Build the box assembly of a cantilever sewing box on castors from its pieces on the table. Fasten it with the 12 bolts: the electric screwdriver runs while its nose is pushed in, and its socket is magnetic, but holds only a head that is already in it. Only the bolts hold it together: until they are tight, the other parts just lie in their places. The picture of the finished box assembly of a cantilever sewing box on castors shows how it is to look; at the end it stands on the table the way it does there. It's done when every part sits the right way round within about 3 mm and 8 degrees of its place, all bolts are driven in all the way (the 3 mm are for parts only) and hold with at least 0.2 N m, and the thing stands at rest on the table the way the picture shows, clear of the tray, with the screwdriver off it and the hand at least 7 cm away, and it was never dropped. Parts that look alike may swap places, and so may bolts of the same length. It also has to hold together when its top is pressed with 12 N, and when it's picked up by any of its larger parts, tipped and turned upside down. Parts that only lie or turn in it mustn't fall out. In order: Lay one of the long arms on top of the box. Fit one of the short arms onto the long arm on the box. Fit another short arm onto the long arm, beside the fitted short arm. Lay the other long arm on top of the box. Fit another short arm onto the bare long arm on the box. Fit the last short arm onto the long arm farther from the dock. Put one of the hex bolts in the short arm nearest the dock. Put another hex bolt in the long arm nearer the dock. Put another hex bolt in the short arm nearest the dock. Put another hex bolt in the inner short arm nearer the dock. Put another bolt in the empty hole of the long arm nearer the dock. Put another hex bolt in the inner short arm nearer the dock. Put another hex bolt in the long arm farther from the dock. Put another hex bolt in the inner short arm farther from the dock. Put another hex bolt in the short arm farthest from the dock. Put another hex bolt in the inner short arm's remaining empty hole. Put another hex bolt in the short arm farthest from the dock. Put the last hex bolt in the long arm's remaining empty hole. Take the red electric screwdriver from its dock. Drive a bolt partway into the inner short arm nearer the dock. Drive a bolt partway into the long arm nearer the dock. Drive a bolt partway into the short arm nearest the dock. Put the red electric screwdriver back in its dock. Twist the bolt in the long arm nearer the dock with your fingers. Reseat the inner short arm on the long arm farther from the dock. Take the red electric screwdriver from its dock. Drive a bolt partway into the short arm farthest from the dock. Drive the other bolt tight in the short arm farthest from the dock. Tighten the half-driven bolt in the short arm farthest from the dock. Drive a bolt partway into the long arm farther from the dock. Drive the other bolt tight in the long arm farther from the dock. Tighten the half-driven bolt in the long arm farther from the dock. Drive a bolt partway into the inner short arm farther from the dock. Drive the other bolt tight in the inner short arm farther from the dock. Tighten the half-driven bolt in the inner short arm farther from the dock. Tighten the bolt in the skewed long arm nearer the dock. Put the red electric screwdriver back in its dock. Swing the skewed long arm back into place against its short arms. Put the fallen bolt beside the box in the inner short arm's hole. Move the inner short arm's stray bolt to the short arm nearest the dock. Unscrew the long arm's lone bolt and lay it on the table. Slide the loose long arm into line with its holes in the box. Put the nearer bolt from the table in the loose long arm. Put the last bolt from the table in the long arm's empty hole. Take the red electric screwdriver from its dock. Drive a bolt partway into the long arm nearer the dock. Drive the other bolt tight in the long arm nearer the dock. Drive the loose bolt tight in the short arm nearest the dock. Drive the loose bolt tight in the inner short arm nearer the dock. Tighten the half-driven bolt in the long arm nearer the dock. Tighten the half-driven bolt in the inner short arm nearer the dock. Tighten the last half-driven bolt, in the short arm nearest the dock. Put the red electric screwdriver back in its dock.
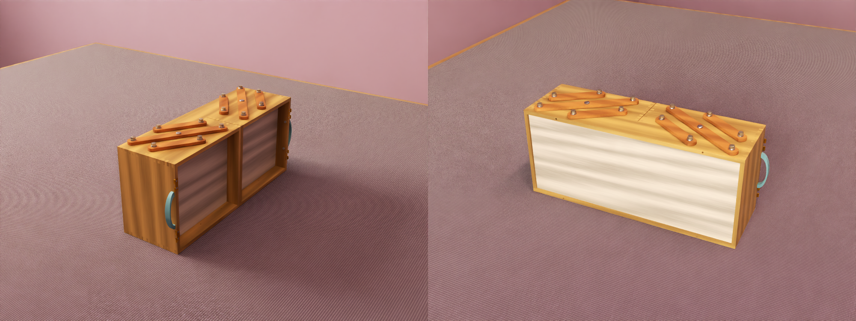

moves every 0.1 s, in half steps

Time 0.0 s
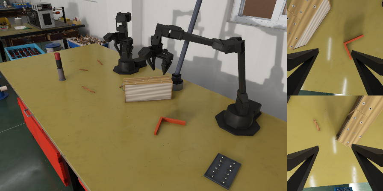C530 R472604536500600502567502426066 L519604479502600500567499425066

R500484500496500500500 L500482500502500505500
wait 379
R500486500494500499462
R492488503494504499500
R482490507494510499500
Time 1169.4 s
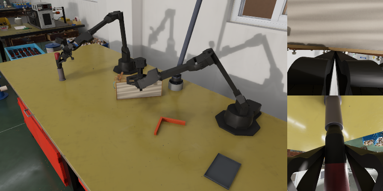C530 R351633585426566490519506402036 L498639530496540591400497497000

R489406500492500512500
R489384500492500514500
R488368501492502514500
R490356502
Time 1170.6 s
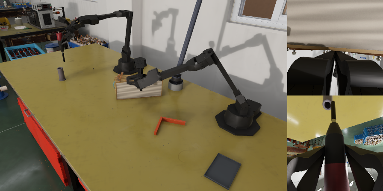C530 R365599582428567480534507406036 L498639530496540591400497497000

R632462458496458505500
R634466459496456505500
R636468460496456505500
R635468462497454503500
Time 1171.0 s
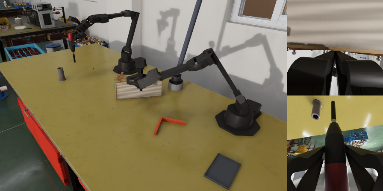C530 R383598576435568466552508415036 L498639530496540591400497497000

R636468460495454502500
R636468460495456502500
R636472460495456502500
R638474461495454502500
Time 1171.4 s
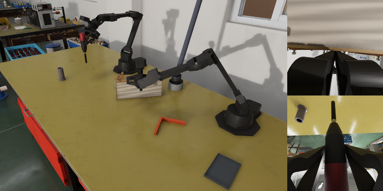C530 R406597569448569450573507432036 L498639530496540591400497497000

R639476463494454504500
R639474463494454504500
R640472462494454504500
R638470461495454502500
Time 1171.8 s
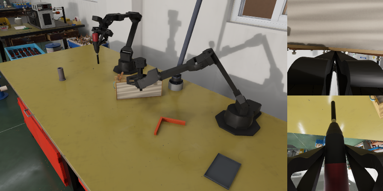C530 R428596563462569438588507453036 L498639530496540591400497497000

R638470461493456501500
R636468460493456501500
R637466458490454502500
R637464458490454502500
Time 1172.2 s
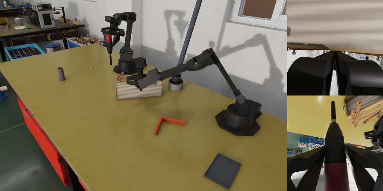C530 R449596557479570431597506476036 L498639530496540591400497497000

R640460457488454501500
R639458454488454501500
R640458455489454500500
R639456459489454500500
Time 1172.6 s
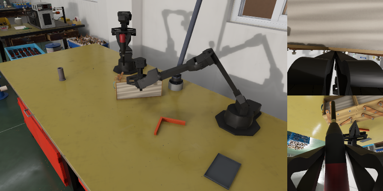C530 R468594552494569428600506498036 L498639530496540591400497497000

R638456461489454500500
R642456462487454499500
R642456462488454497500
R638458465488456497500
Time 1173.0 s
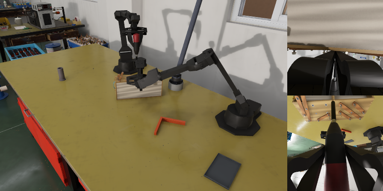C530 R490592546512568428597507522036 L498639530496540591400497497000

R628462469488458497500
R608474474491464496500
R589484478491472496500
R562496484493480497500
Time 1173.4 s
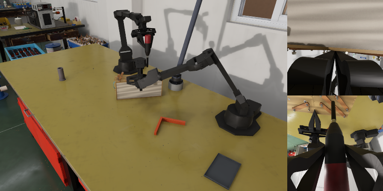C530 R508594542527568432590507543036 L498639530496540591400497497000

R542500488493486497500
R527500493
R515500496
R510498498
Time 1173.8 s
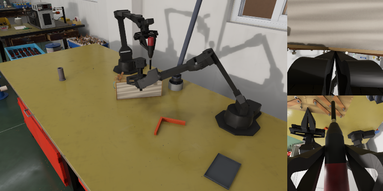C530 R512596541530568433588507546036 L498639530496540591400497497000

R507492499
hold
hold
hold
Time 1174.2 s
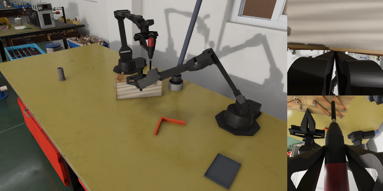C530 R512598541530568433588507546036 L498639530496540591400497498000

hold
hold
hold
hold
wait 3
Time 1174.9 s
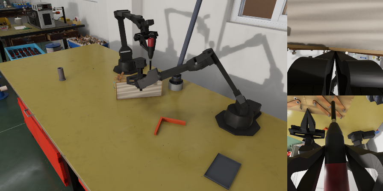C530 R512598541530568433588507546036 L498639530496540591400497498000

hold
hold
hold
hold
hold
